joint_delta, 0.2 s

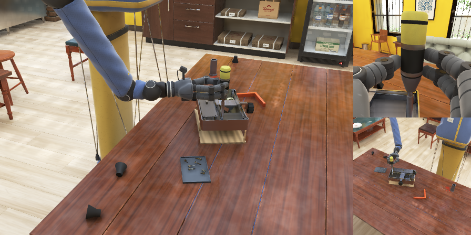R joints 45 75 -117 105 69 9 156, 624 -477 244, 91 40 5, 41 -91 -1, 31, tips 0 -27 176, 15 26 178, -15 26 177. Torso joints 905. Base. Camera 869 -1639 757, -30 82 -48, 94 35 1

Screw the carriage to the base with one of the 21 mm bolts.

R498498500498502500500486t500522492i500485495m500484495 B500500500
